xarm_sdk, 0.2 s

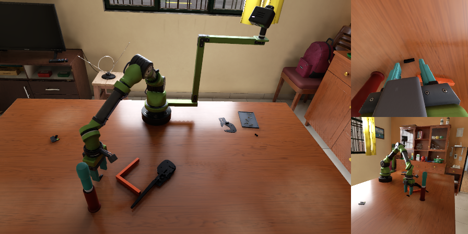R 433 -224 38, 0 0 -100, -95 30 0, 50. Camera 1037 26 797, -79 7 -61, 4 100 5
arm.set_servo_cartesian([432.9, -223.8, 38.3, 179.9, 0.0, -107.7])
arm.set_gripper_position(453)

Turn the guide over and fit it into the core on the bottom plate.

arm.set_servo_cartesian([432.9, -223.7, 38.7, 179.9, 0.0, -107.7])
arm.set_gripper_position(417)
